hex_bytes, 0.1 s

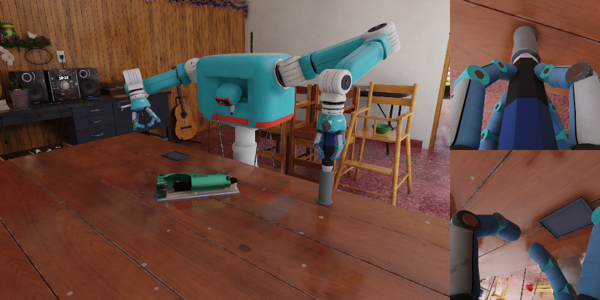R -341 297 1286, 22 96 -19, 66 0 75, 16, tips 0 -15 111, 92 0 112, 0 15 111, -97 0 108. L 304 298 879, 0 100 0, -95 0 -30, 25, tips 0 21 122, 19 0 123, 0 -17 122, -19 0 123. Base. Camera 1216, -1 30 95, 100 2 0

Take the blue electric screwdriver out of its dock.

800800800800800800DF98008008008008008008008008008008008007FD8017FA800800800EC1800800800800800800800800800800800800800800800
